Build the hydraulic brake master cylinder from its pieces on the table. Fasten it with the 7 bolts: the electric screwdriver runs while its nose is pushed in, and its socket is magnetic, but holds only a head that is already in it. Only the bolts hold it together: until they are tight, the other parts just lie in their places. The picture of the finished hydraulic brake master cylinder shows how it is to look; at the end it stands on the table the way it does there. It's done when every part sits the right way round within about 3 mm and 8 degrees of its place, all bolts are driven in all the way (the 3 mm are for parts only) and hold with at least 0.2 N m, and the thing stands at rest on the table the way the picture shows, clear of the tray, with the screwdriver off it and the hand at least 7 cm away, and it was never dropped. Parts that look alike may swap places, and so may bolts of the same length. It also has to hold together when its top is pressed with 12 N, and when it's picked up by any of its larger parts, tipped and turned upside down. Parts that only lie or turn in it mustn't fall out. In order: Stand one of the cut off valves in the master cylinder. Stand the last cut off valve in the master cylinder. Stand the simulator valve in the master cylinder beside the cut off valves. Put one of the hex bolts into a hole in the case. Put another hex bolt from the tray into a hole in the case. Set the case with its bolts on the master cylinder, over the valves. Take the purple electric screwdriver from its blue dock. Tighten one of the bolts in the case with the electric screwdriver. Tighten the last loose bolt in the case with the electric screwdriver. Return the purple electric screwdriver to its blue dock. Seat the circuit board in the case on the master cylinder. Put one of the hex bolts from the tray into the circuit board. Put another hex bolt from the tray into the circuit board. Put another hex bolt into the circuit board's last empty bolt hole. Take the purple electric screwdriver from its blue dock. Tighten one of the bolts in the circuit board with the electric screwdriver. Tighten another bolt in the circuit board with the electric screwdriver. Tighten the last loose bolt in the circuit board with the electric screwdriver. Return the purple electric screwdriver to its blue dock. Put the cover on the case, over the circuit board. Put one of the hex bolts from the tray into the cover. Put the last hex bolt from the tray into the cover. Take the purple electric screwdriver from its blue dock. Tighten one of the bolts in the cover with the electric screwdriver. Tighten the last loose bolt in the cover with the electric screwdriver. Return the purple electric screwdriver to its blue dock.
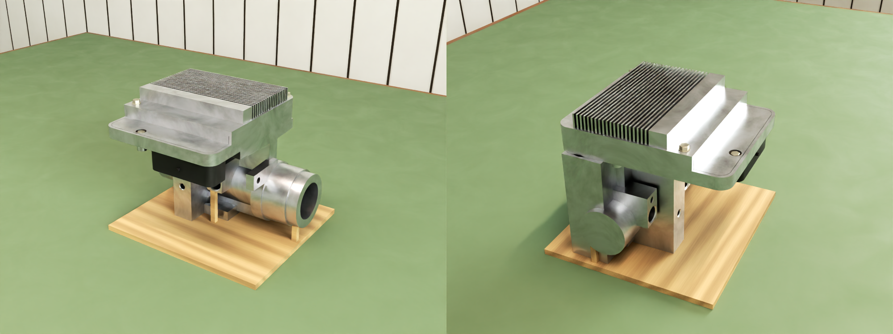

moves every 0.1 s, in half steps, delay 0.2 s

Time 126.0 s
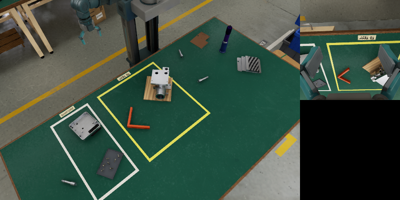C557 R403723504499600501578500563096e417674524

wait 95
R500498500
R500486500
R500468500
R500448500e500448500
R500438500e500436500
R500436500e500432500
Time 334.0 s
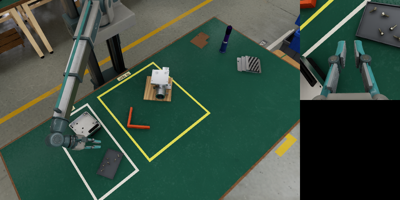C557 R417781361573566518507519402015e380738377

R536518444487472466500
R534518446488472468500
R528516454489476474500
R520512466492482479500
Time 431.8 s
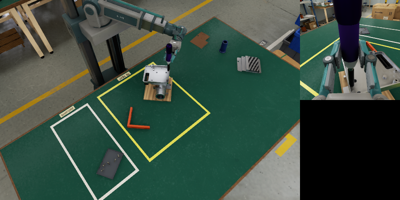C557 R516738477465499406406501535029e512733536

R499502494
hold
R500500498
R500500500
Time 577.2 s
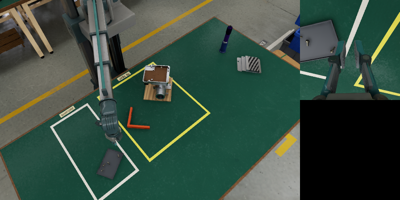C557 R440779365491600503552502585015e440721387

R456530419495536507500
R468522439497528507500
R481512463
hold
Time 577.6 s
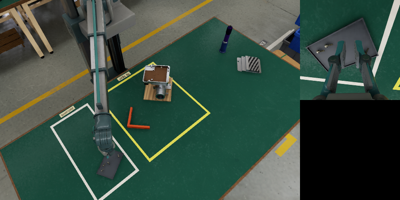C557 R432784350487599503571507570015e435726372

hold
hold
hold
hold
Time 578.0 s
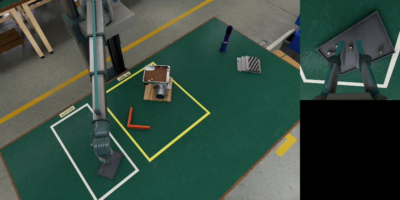C557 R429785345486599504576509565015e433727367

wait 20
R500500500500500500503
R500504500500500500503
R500508500500500500497
R500516500500502500500
R498522502500502500494
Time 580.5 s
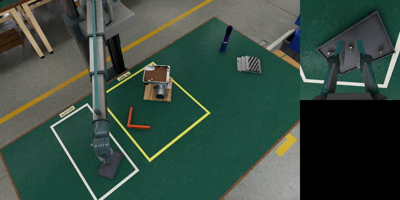C557 R429786345486599504576509565018e433727367

R498526502
R498524500500502500500
R500518500
R500510500500502500500
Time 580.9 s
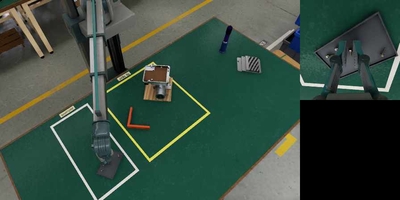C557 R429789345486599504576509564011e433730368

hold
hold
hold
hold
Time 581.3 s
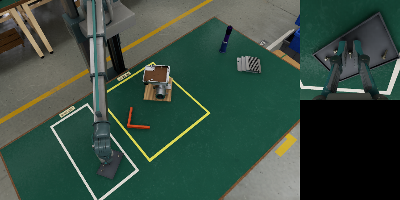C557 R429791345486599504577509563011e433732367

hold
R500500500500500500489
hold
hold
hold
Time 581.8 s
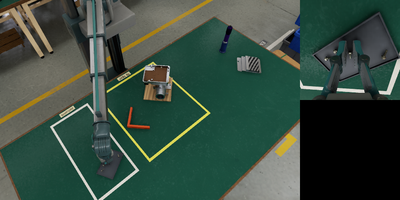C557 R429791345486599504577509563010e433732368

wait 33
R500498500
R500486500
R503472506500502498500
R510458518503508495500
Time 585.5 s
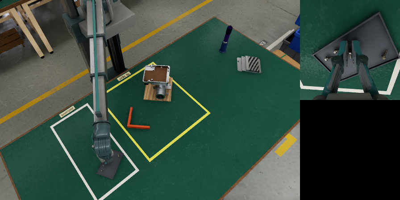C557 R429791345486599504577509563007e433732368

R518454537506516491500
R528458558509526484500
R535466573510534480500
R538474580512538477500
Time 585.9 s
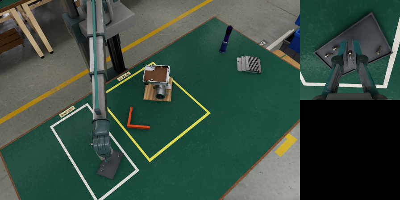C557 R430785347488599505579506561007e433727369

R539476582514538477500
R540476582516538477500
R541474584518538478500
R541472584520538478500
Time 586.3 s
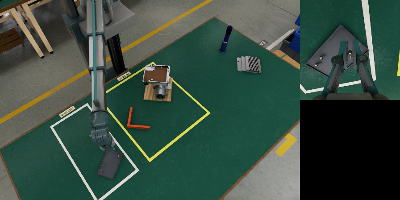C557 R436780359501599512590494544007e432722377

R540472582522538479500
R541474584522538479500
R543476583525536481500
R543478583525536481500
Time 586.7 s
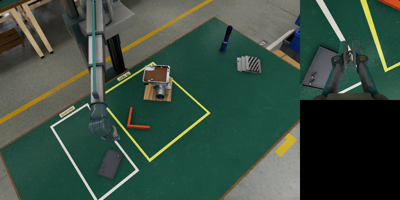C557 R443776373517597520595479523007e430720386

R542478581527534482500
R542478581529534482500
R541476584529532484500
R543474585531532484500
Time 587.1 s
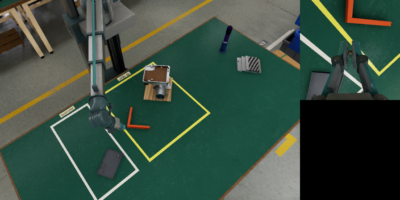C557 R449773384530592527595469502007e429719395

R544472587531532484500
R543472585534532485500
R541472586534530485500
R539472586536528487500
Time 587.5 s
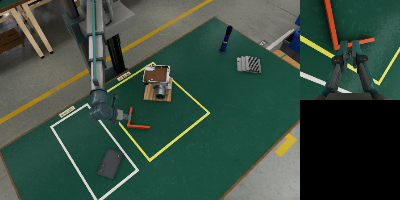C557 R457768400545582535589461476007e428720405

R538474588536526487500
R538474588538526488500
R540476588538524488500
R539472586540524488500
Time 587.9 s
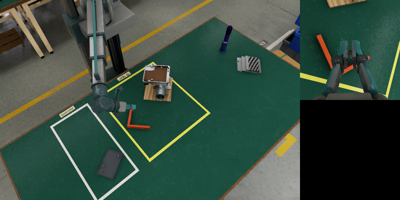C557 R464764413557571541580461455007e428721415

R541470584540522488500
R541470584543520490500
R543472585543518490500
R543476585543516492500
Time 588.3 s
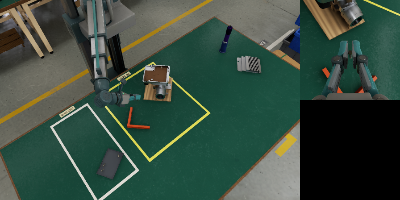C557 R469760425566559546572467439007e428724426

R543476585543516492500
R541478586545514491500
R541482586543514492500
R539490582541510492500
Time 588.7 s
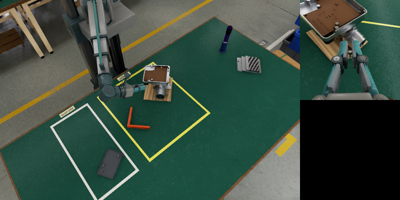C557 R477756439574543551563480425007e430728436

R532502571535508493500
R522514549524506495500
R511520526
R504516509
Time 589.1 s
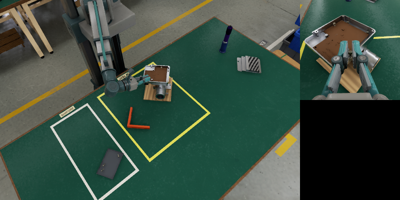C557 R483753452580527554557496418007e433733447

R500510502502500500500
hold
hold
hold
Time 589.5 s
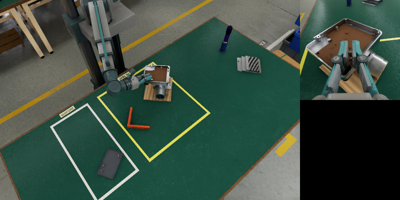C557 R485756457581521554555501417007e434737450

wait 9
R500502500
R498506500
R500508500
R500510500
R500508500
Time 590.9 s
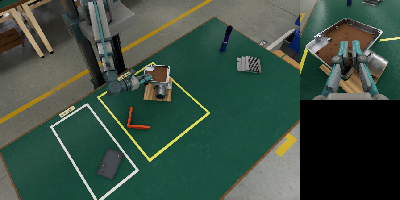C557 R485756457581521554555501417007e434738450

R500508500
hold
hold
R500504498
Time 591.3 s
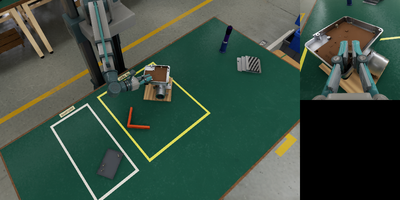C557 R485758457581521554555501417007e433739450

hold
hold
hold
hold
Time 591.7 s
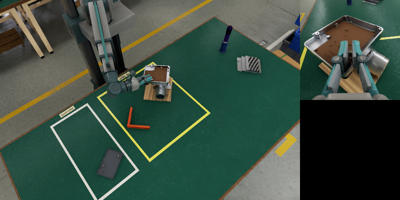C557 R485759457581521554555501417007e434740450

hold
hold
hold
R500500500500500500514
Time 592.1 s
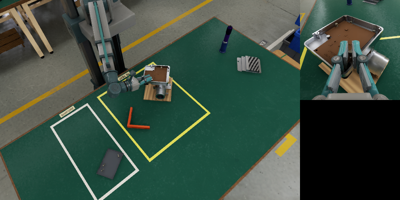C557 R485759457581521554555502417007e433740450

R500500500500500500506
hold
hold
hold
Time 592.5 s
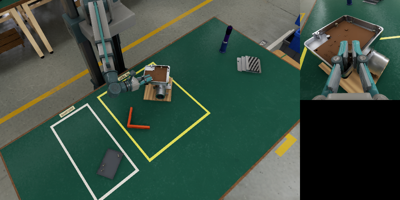C557 R485759457581521554555502417007e433740450

hold
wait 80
R500490500
R498478500
R493466487501506506500
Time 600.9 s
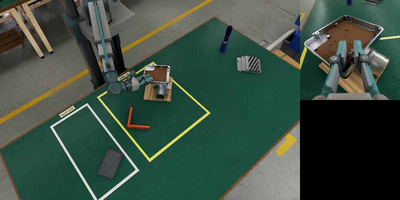C557 R485759457581521554555502417013e434740450

R488464468504514509500
R482476440505524517500
R476494417507530523500
R471510406507536525500
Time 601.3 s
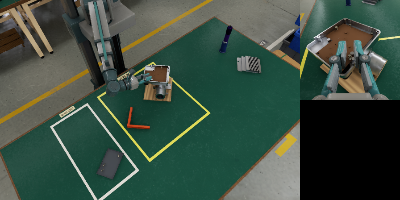C557 R484754455582523552553503415013e432735450

R467520403509538527500
R465526405509538527500
R465526405509538527500
R467530405508538529500
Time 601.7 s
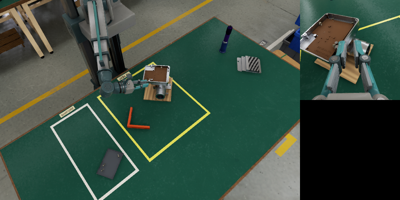C557 R480755442587532538536513408013e427731444

R467532405508538529505
R467534405508538529500
R467534403509538527500
R465534403507538527500
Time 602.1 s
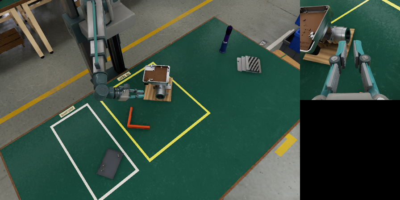C557 R475758428587542524516521404013e422730438

R464534401507538527497
R465534403508538529500
R467534403508538529500
R466534401510538529500
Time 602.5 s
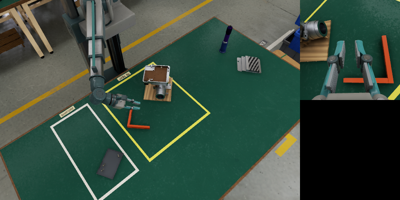C557 R469765411582556507489527404018e420729431

R466534401507538527500
R464534399507538527500
R464534401508538529500
R462532401510538529500
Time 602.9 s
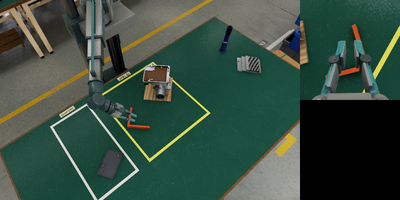C557 R463770395573568494465528411015e420728423

R462530401510538529500
R462530401508538529500
R465530403508538529500
R465530405508538529500
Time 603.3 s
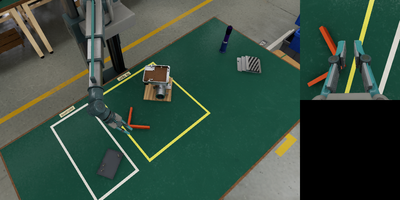C557 R457775379559579484444526422015e421727412

R467528407507538527500
R465528407507536527500
R466526411507536527500
R469522425507530523500
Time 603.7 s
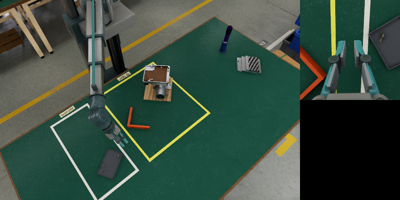C557 R452780365544587478427520435015e425727400

R476516441505522517500
R485508466502514512500
hold
hold
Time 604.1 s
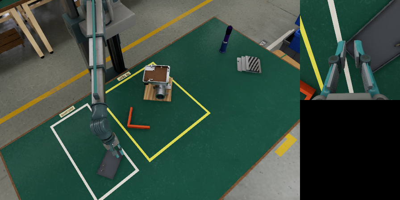C557 R446784350526593475413511451015e429728389

hold
hold
hold
hold
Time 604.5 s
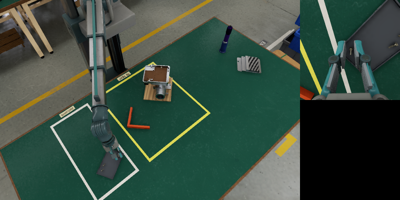C557 R445784348522594475411508454015e430728387

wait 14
R500502500
R502506500500502500500
R502514500500504500503
R500522500500508500503
R498528500500512500497
R498526500500512500500
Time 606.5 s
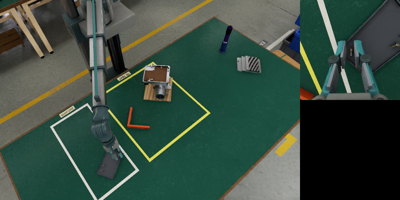C557 R445786348522594475411508455015e430729387

R500522502
hold
R500506500500502500500
hold
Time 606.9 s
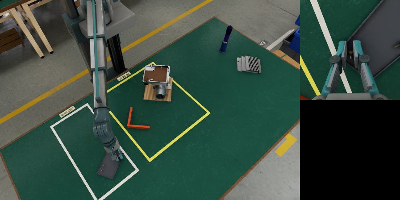C557 R445790348520594473409509460012e430733388

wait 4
R500500500500500500488
hold
hold
hold
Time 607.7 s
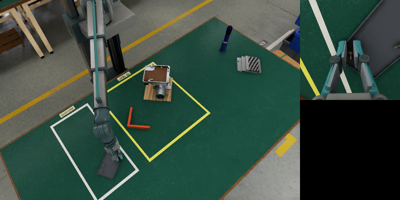C557 R445790348520594473408509461012e430733388

hold
hold
hold
hold
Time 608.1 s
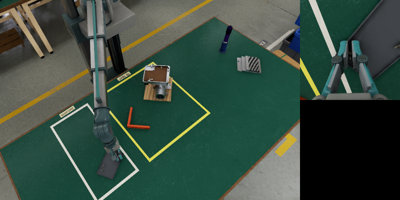C557 R445790348520594473408509461007e430733388

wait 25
R500492500
R500478502
R503464514499496496500
R508452531496492491500
R515450556492484481500
R524454581489478474500
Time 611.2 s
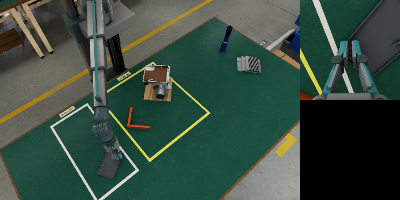C557 R445787349521594473409509460007e430731388

R527462599486472468500
R529466606485470466500
R527470609485468464500
R527472609485468464500
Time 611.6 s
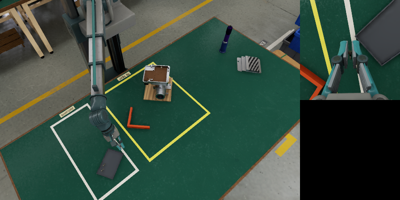C557 R449779362537588471416518449007e426727400

R527472609485468464500
R529470608485468466500
R529468608485468466500
R527468609487470466500
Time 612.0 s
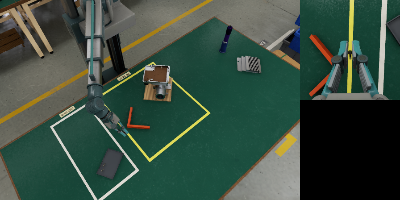C557 R453775377556578472429527435007e419728418

R527468609487470464500
R530466610487468464500
R532464610485468464500
R534462610485468466500
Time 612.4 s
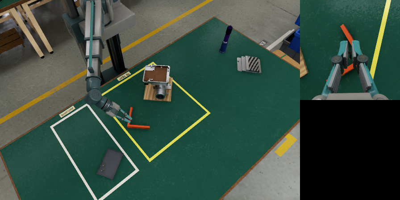C557 R458770397576562478450533420007e415730432

R532460610485468466500
R529458608485468466500
R528460611485468464500
R526464611485468464500
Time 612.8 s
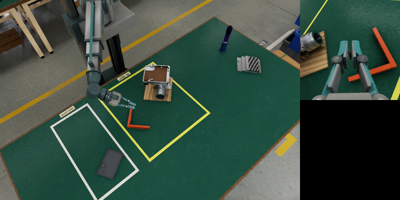C557 R463764413587547487468534411007e412732445

R526466611485468464500
R526468611485468466500
R526468611485468466500
R526466611485468466500
